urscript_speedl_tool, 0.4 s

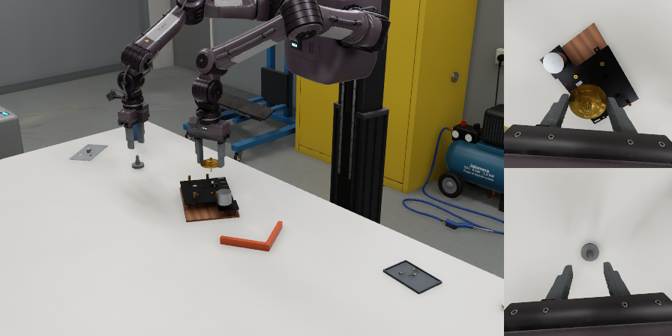R -382 751 1937, 0 100 0, 41 0 91, 48. L -123 708 1676, 1 100 0, -88 1 48, 59. Base. Camera 842, 0 40 92, 100 1 0

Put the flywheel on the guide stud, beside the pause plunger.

speedl(in_tool([0.005, 0.003, 0.002, 0.00, 0.00, 0.00]), a=5) # right
rq_move(144) # right
speedl(in_tool([-0.003, 0.005, 0.000, 0.01, 0.00, 0.00]), a=5) # left
rq_move(141) # left
set_base([0.000, -0.002, -0.003])
